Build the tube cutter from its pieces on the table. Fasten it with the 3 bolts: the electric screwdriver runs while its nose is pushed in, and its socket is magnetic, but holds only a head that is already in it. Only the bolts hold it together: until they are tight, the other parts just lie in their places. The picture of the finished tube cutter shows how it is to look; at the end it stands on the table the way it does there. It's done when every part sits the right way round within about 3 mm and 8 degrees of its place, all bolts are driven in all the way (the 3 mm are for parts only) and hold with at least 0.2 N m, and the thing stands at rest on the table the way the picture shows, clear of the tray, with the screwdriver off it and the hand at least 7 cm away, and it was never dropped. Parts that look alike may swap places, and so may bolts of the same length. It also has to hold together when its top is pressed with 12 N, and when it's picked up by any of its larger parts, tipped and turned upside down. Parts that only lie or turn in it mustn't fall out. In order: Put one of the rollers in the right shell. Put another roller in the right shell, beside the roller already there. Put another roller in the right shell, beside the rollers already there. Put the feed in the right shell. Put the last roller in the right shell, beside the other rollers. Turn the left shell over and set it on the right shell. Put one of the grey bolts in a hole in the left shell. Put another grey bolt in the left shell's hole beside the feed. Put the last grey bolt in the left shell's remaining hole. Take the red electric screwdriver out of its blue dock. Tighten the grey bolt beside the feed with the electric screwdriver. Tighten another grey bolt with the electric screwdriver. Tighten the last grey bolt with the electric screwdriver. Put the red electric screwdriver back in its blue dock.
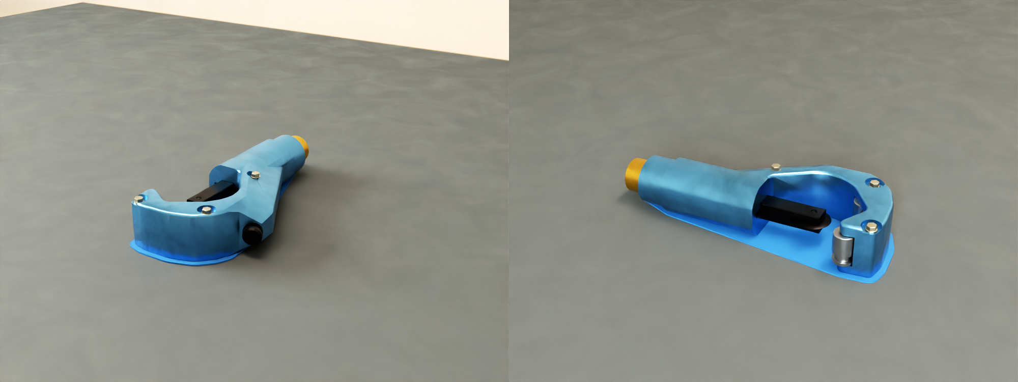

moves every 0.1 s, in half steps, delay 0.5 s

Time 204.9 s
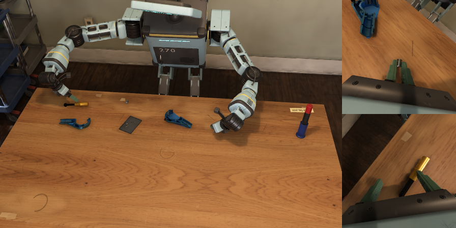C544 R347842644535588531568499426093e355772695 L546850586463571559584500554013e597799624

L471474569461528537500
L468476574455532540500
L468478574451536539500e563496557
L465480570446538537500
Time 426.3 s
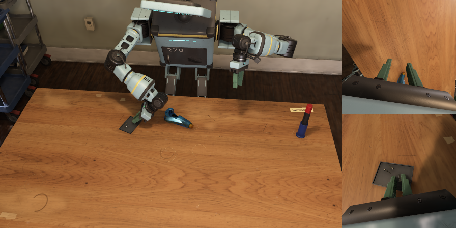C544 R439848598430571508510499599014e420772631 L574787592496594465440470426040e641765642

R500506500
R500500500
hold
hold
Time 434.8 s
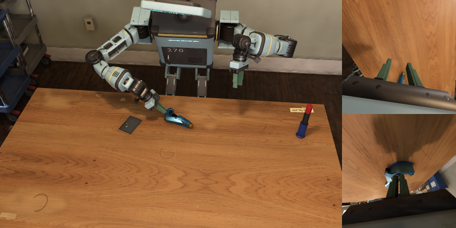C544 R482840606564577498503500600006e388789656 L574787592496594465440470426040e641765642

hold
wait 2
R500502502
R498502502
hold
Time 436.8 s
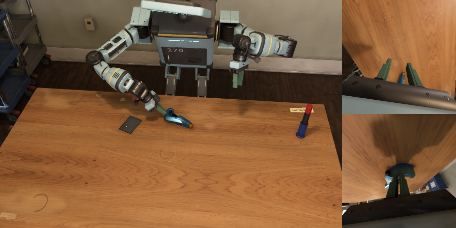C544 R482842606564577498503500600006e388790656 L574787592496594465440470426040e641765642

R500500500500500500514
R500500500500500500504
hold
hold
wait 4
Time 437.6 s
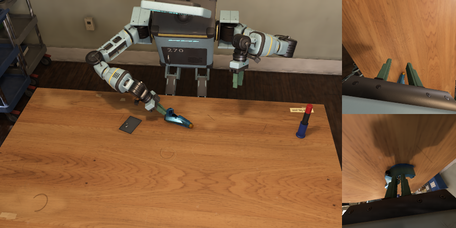C544 R482842606564577498503500600010e388790656 L574787592496594465440470426040e641765642

hold
hold
hold
hold
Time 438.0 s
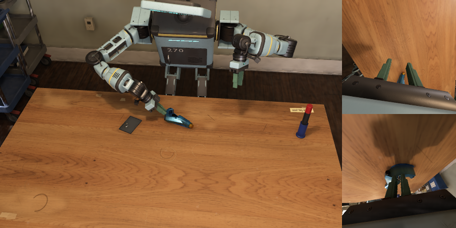C544 R482842606564577498503500600010e388790656 L574787592496594465440470426040e641765642

hold
hold
hold
hold
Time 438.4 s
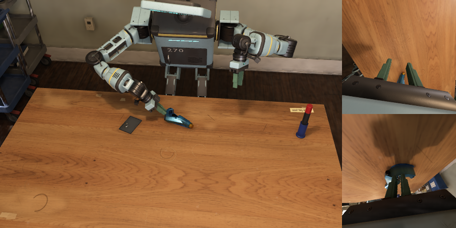C544 R482842606564577498503500600010e388790656 L574787592496594465440470426040e641765642

hold
hold
hold
hold
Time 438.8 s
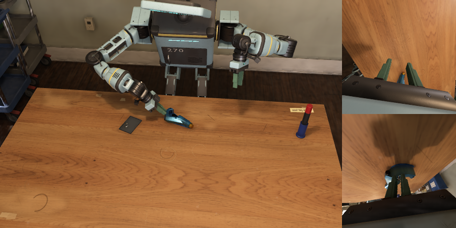C544 R482842606564577498503500600010e388790656 L574787592496594465440470426040e641765642

hold
hold
hold
hold
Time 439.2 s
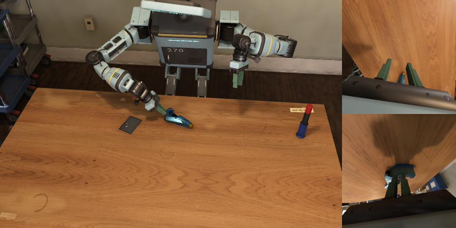C544 R482842606564577498503500600010e388790656 L574787592496594465440470426040e641765642

hold
hold
hold
hold
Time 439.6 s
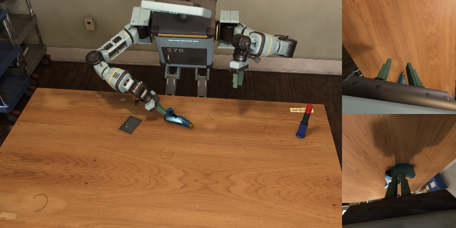C544 R482842606564577498503500600010e388790656 L574787592496594465440470426040e641765642

hold
hold
hold
hold
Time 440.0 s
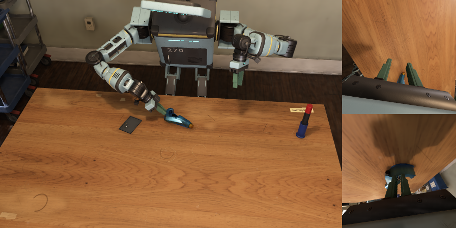C544 R482842606564577498503500600010e388790656 L574787592496594465440470426040e641765642

hold
hold
hold
hold
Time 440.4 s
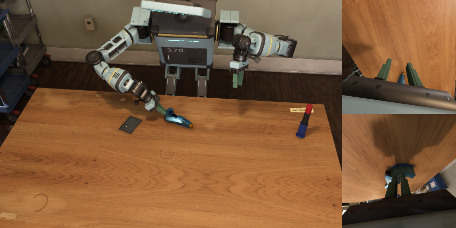C544 R482842606564577498503500600010e388790656 L574787592496594465440470426040e641765642

hold
hold
hold
hold
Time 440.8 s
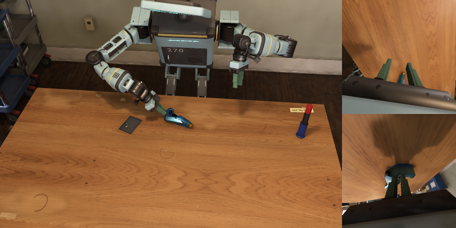C544 R482842606564577498503500600010e388790656 L574787592496594465440470426040e641765642

hold
hold
hold
hold
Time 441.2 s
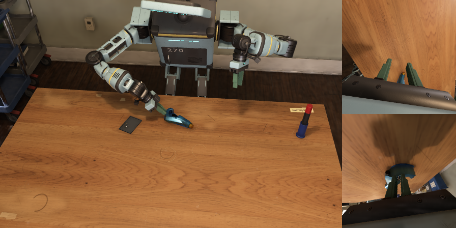C544 R482842606564577498503500600010e388790656 L574787592496594465440470426040e641765642

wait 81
R500496500
R500488500
R493482497504506501500
R473482489516520507500
R456486483527536513500e490468502
R445496481534548518500
R441504479539556519500
R439508480539560519500
R443506479535562521500
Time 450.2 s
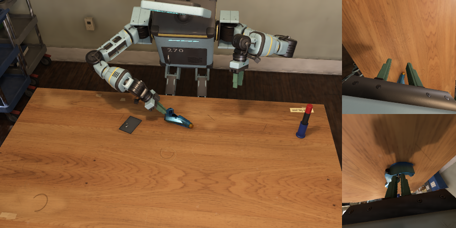C544 R481839606563578498506497600010e387787656 L574787592496594465440470426040e641765642

R445506481533564522500
R447508480529564521500e501474494
R447508482527566521500
R447506482525568521500
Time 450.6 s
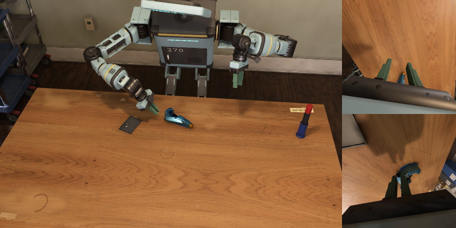C544 R469839601552585498544475586010e386782656 L574787592496594465440470426040e641765642

R447506482523568522500
R447508480519568521500
R447508478515570522500
R443508481513570522500
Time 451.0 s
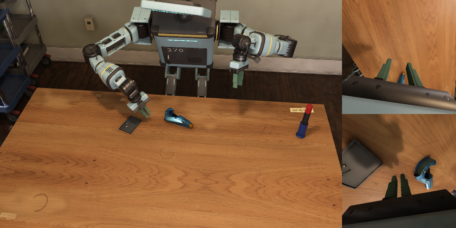C544 R456841597537593498582468547010e386777655 L574787592497594465440470426040e641765642

R441510479511570522500e508486490
R441514479508566521500
R447516482504558518500
R458518486500542512500
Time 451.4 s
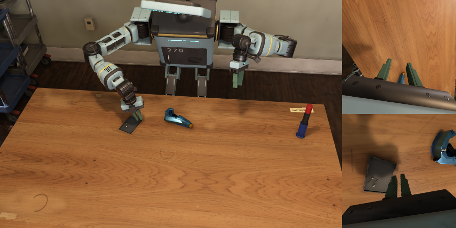C544 R444842593521598499598479494010e387774653 L574787592496594465440470426040e641765642

R476518493501522506500
R491516496
R500510498500500502500
hold
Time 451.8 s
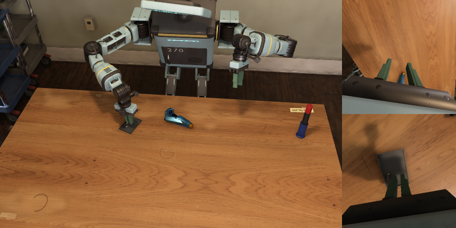C544 R433844589506600500586494450010e388772652 L574787592496594465440470426040e641765642

hold
hold
R498500500
hold
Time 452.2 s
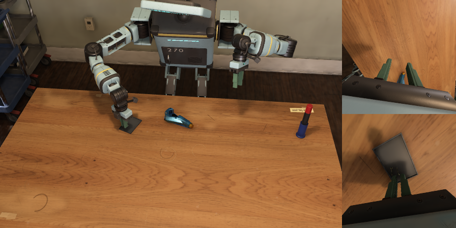C544 R427848587501600500574500433010e389774651 L574787592497594465440470426040e641765642

R500500500
hold
hold
hold
hold
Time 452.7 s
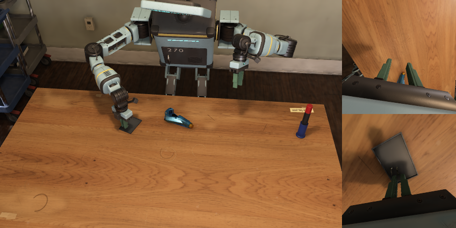C544 R427848587500600500575500433010e389774651 L574787592496594465440470426040e641765642

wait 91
R500502500
R500506500
R500508500
R500508500
R500508500
R500508500
R500508500
R502508500
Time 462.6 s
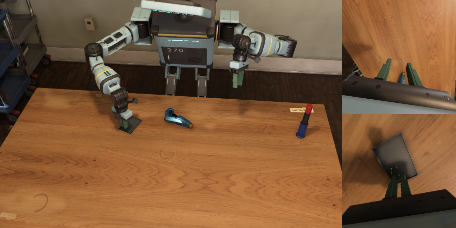C544 R427849587500600500575500433010e389774651 L574787592496594465440470426040e641765642

R502506500
R500500500
hold
hold
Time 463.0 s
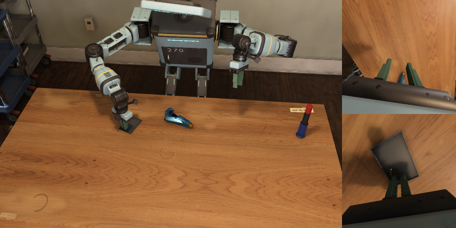C544 R427851587500600500575500433010e389775651 L574787592496594465440470426040e641765642

hold
hold
hold
R500500500500500500490
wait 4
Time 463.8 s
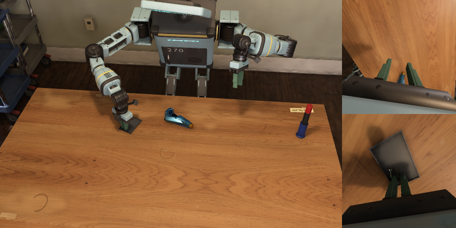C544 R427851587500600500575500433010e390775651 L574787592496594465440470426040e641765642

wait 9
R500498500500502500500
R502492500500504500500
R504488501500512500500
R507490507500524500500
R511494512500536500500
R511498514500546500500
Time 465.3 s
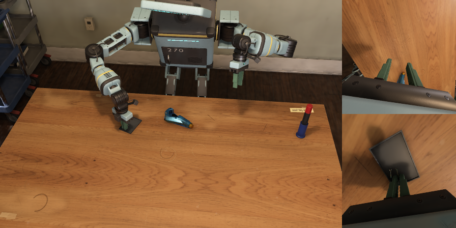C544 R427851587500600500575500433006e390775651 L574787592496594465440470426040e641765642

R513498514500552500500
R515500513500554500500
R515500515500554500500
R513500516500554500500
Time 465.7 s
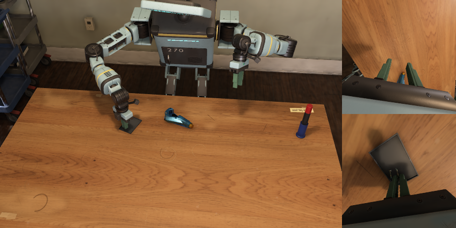C544 R428850588500600500568500426006e389775651 L574787592496594465440470426040e641765642

R513500514500550500500e498496500
R513500512500542500500
R510500510500532500500
R507502507500520500500
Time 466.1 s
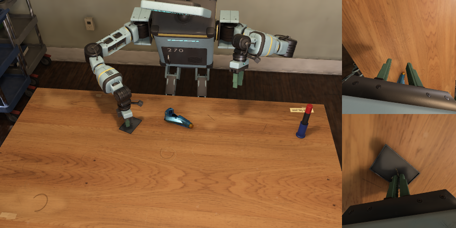C544 R431849591500600500535500406006e388775652 L574787592496594465440470426040e641765642

R505504503500512500500
R502504502
hold
hold
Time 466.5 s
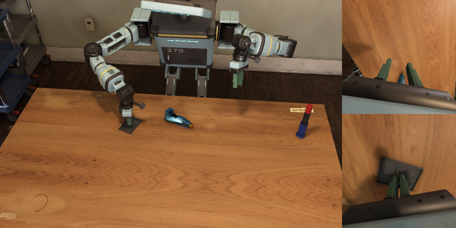C544 R434849594500600500498500400006e388775652 L574787592496594465440470426040e640765641

hold
hold
hold
hold
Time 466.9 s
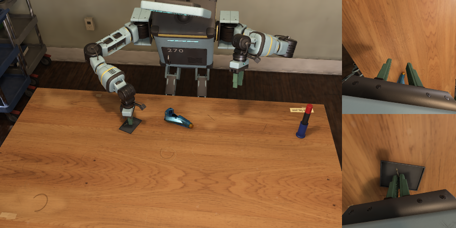C544 R435850595500600500488500401006e388775652 L574787592496594465440470426040e640765641

R500502500
R500506500
R500508500
R500508500
R500506500
R500506500
R500500500
hold
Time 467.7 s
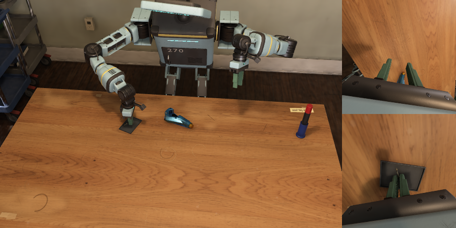C544 R435851595500600500488500401006e388776652 L574787592496594465440470426040e640765641

hold
hold
hold
hold
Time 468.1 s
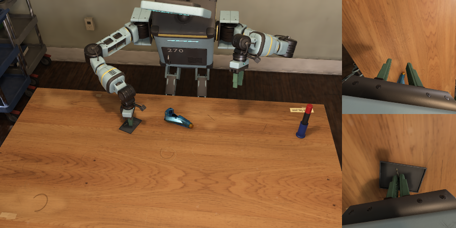C544 R435851595500600500488500401006e388776652 L574787592496594465440470426040e640765641

hold
hold
R500500500500500500514
R500500500500500500508
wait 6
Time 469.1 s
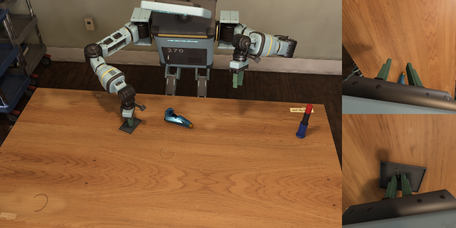C544 R435851595500600500488500401014e388776652 L574787592496594465440470426040e640765641

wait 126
R500496500499500494500
R502492500500500488500
R502492500497500474500
R504492499496500458500
R506492501494500442500
R508490500492500432500
R506488499490502433500
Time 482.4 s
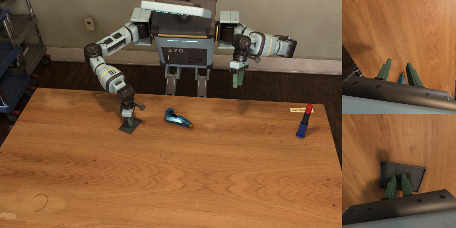C544 R435851595503600500488500401014e388776653 L574787592496594465440470426040e640765641

R505488497492502442500
R505494497494500460500
R505498497497500476500
R504500499500500488500
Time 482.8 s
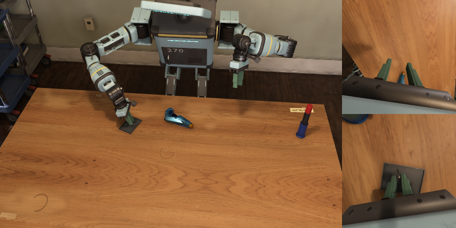C544 R437848595543590496488501401014e380782664 L574787592496594465440470426040e640765641

R502502502
R500502502
hold
hold
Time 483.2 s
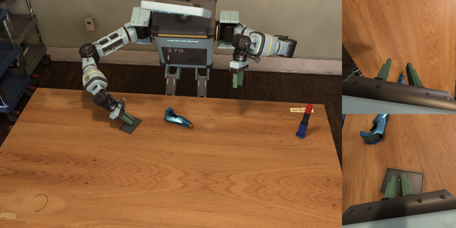C544 R438847594569572491487500401014e378788670 L574787592496594465440470426040e640765641

hold
hold
hold
hold
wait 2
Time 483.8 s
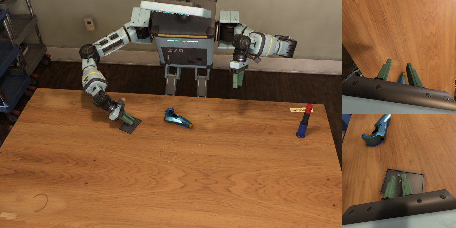C544 R438847594570571491488500401014e378788670 L574787592496594465440470426040e640765641

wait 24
R500504502
R502506502
R500508502
R500508500
R500506500
R502506500
R500506500
R500506500
hold
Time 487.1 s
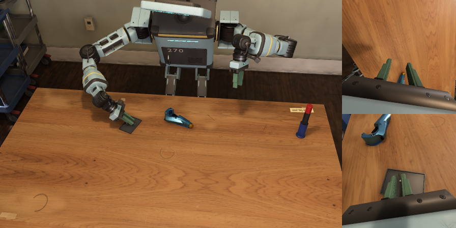C544 R438848595570571491488500401014e378789670 L574787592496594465440470426040e640765641

R500500500
hold
hold
hold
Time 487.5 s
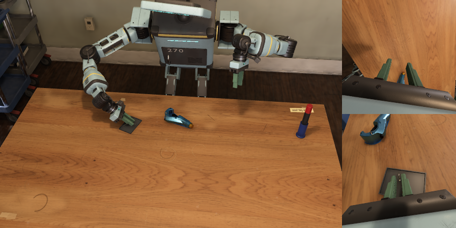C544 R438850595570571491488500401014e378789670 L574787592496594465440470426040e640765641

hold
hold
R500500500500500500486
hold
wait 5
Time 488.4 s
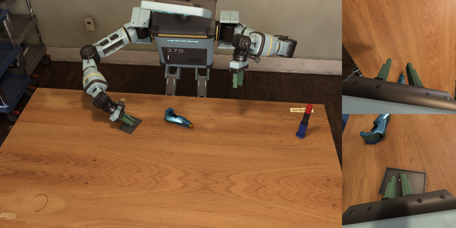C544 R438850595570571491488500401007e378790670 L574787592496594465440470426040e640765641

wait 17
R500496500
R500488500
R508476500495498505500
R522466500484494513500
R539460500474490524500
R556454503464484534500
R566454505458478543500
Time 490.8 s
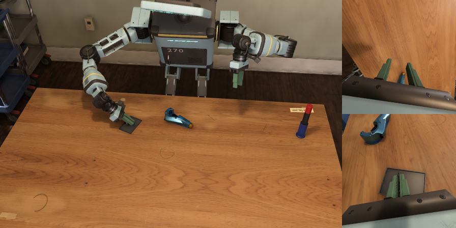C544 R438849595570571491487500401006e378789670 L574787592496594465440470426040e640765641

R570458504459474549500
R572464502462472553500
R572468502465472556500
R572474502467472558500
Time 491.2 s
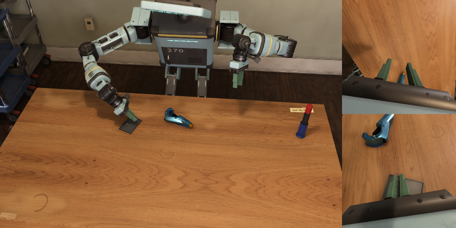C544 R444842595561578484494485401006e377785671 L574787592497594465440470426040e640765641

R572482502471470559500e585466405
R574492501478470562500
R580500502483472565500
R582510502487474564500e651472412
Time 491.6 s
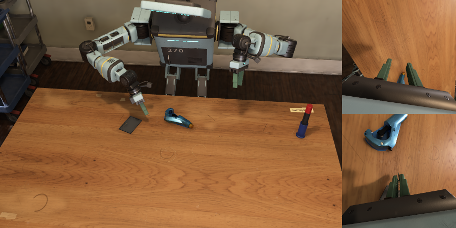C544 R462832596529590466530458414006e383776658 L574787592497594465440470426040e640765641

R582520504490474561500
R575524505495478554500
R560526504499484543500
R541526502500490529500
